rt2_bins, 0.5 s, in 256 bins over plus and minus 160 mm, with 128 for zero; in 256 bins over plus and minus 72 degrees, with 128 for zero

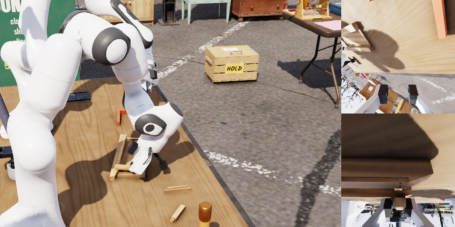R 393 -119 46, -52 17 -84, -29 -96 -1, 15. L 561 361 138, -3 -58 -81, 58 65 -49, 28. Camera 111 -1511 940, 26 86 -43, 96 -28 2

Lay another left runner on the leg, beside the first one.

0 128 128 128 128 128 128 254 131 155 119 146 101 76 165
